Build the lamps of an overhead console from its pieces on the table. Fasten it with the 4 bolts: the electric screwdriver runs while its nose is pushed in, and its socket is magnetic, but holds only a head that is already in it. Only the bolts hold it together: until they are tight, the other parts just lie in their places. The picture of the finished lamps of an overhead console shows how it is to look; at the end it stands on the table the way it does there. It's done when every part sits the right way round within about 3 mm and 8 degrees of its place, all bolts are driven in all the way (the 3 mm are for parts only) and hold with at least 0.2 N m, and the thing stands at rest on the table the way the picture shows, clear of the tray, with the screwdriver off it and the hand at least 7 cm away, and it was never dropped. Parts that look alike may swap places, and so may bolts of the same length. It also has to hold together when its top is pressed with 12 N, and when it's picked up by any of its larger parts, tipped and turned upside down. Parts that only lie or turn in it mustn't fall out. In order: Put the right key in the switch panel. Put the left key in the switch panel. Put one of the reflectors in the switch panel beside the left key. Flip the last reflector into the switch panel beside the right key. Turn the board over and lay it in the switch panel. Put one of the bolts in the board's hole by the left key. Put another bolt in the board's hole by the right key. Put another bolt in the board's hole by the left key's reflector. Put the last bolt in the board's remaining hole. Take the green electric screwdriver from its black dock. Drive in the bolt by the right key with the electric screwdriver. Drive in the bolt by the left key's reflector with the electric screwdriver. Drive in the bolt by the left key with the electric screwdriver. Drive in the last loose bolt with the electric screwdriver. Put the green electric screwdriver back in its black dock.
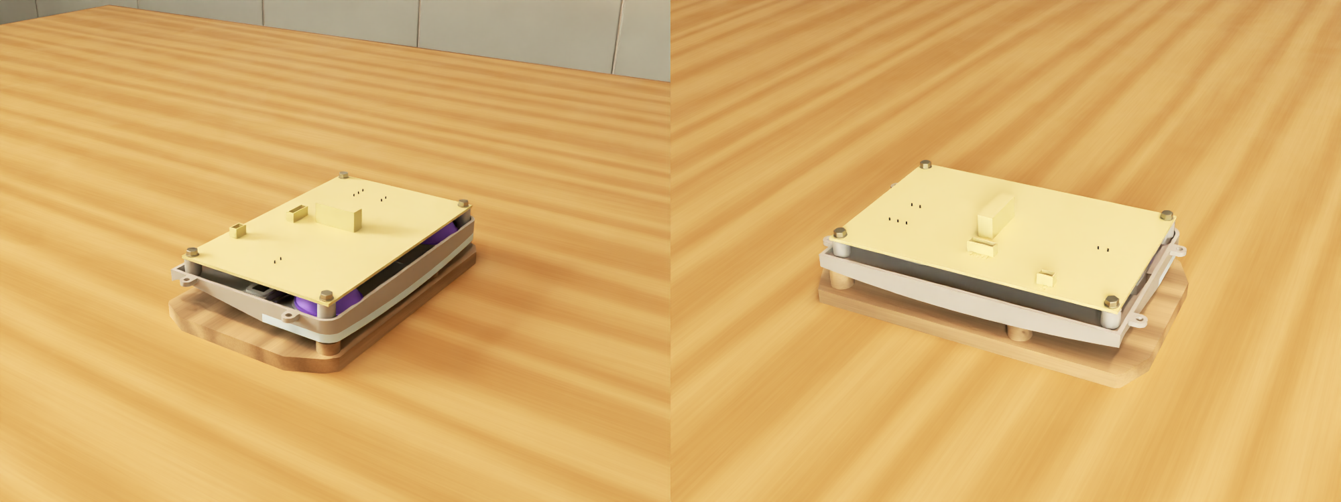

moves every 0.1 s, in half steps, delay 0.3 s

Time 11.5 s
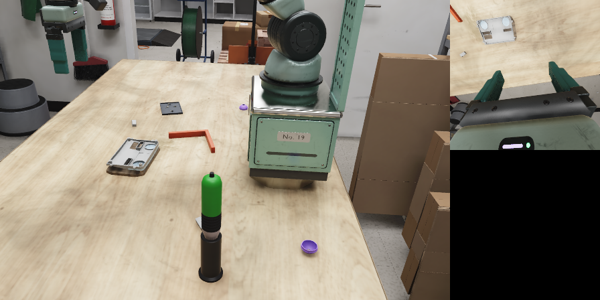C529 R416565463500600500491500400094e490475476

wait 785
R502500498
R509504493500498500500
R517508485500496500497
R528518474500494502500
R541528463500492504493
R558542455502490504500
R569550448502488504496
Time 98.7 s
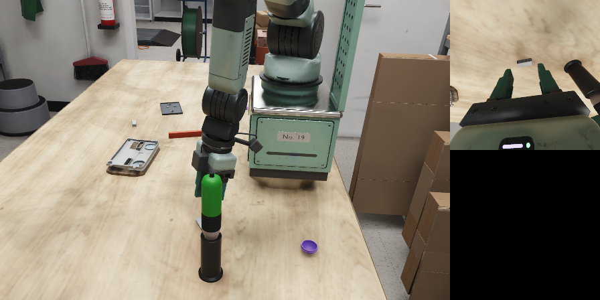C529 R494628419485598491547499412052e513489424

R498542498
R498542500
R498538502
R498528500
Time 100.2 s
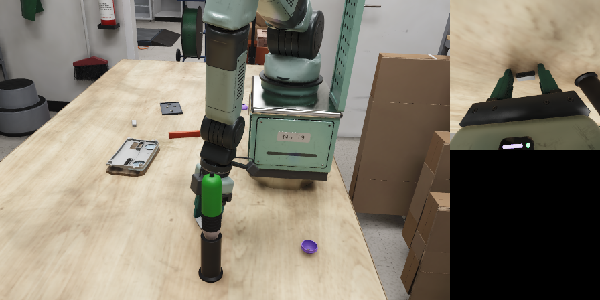C529 R493642419485598491547499412052e508503415

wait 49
R500500500
R500498500500500500492
hold
hold
R502500500500500500492
hold
R500500498500500500492
hold
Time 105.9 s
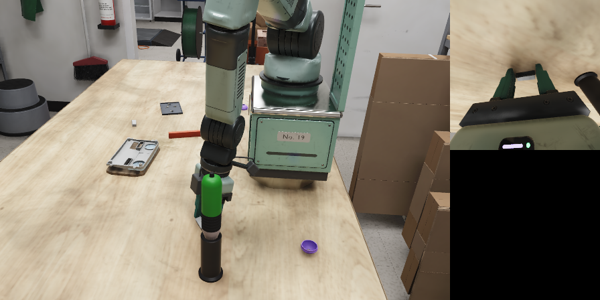C529 R493641419485598491547500412040e508503415

hold
hold
hold
hold
hold
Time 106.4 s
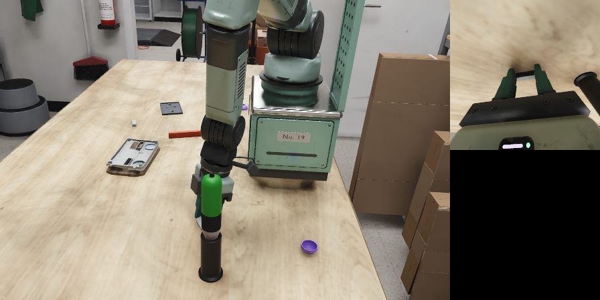C529 R493641418485598491547500412039e508503415

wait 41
R500496502
R500490502
R498480502
R496472500500498500500
R494466499502496502500
R494464503504492504500
R485468509507484511500
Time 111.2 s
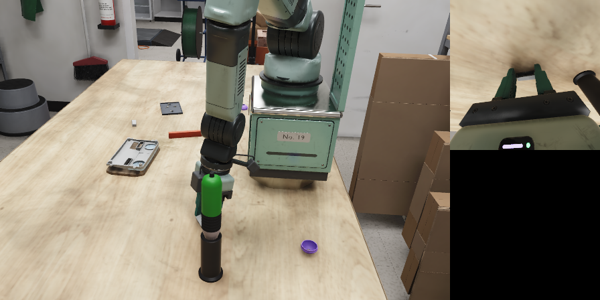C529 R493639419485598491547500412039e508500417

R475474514515474517500
R464482517522464522500
R458488520530456527500
R454494526536452527500
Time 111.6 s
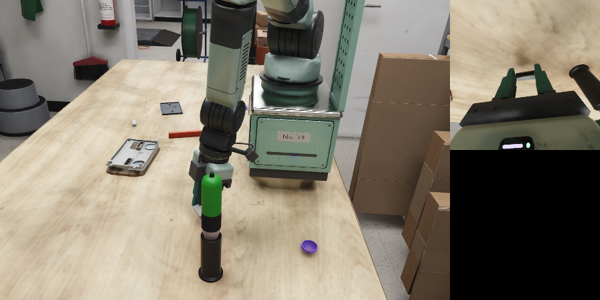C529 R491632419482598493553503415039e513494419

R451498528542450526500
R451500530546448522500
R455498532550450520500
R457498532553454517500
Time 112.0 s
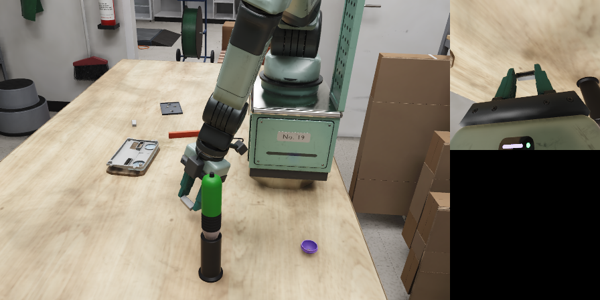C529 R483630424466594504572528437039e529498410

R457496534557456513500
R459496537560460507500
R461496537562462503500
R461496537562466501500
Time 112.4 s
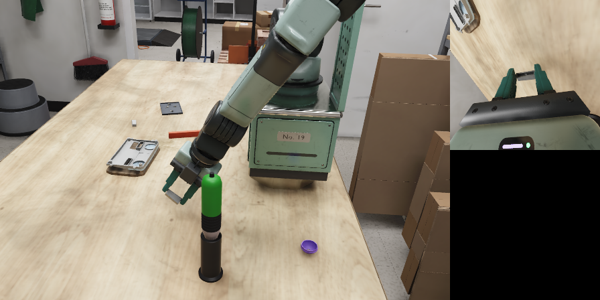C529 R474629430450584520582553479039e546512401

R461494539564468498500
R464494543565472494500
R468496545567474490500
R472500540563478487500
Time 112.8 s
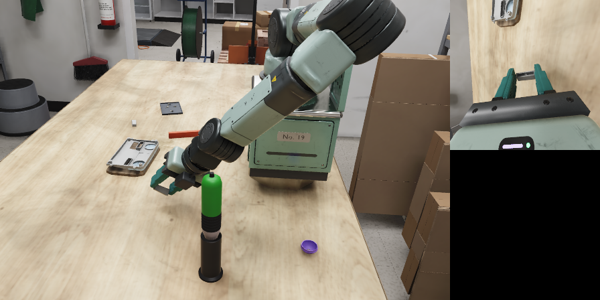C529 R466629438440570539580554527039e552527396

R473502536558484485500e458534494
R477510530547488486500
R484520523535492489500
R491528515525496494500
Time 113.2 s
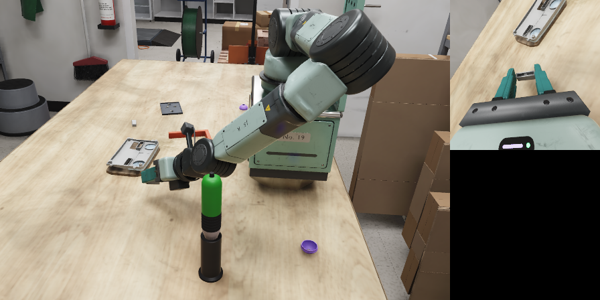C529 R459628447435552556574527561039e549538394

R493532509512498497500
R498532502504498498500
R500528500
R502518498
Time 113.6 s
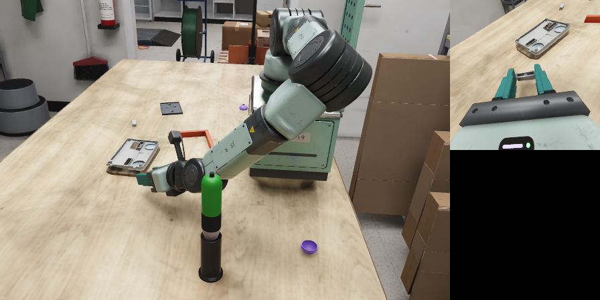C529 R455631452435541565572503570039e542545394

R502510500
R502506500
hold
hold
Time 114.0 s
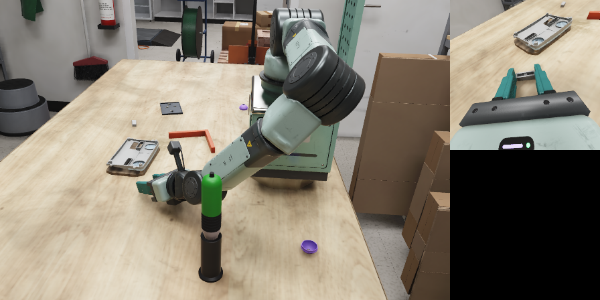C529 R455637452435540565571501570039e541551394

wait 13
R500502502
R500504502
R500506500
R500500500
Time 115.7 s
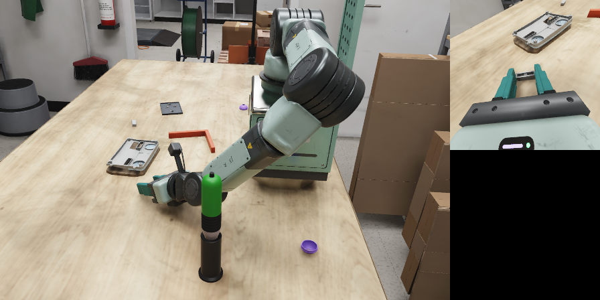C529 R455638452435540565571501570039e541551394

hold
hold
hold
hold
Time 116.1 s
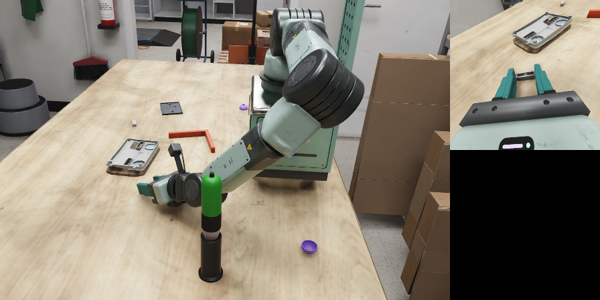C529 R455638452435540565571501570039e541552394

hold
hold
hold
hold
hold
R500500500500500500514
R500500500500500500513
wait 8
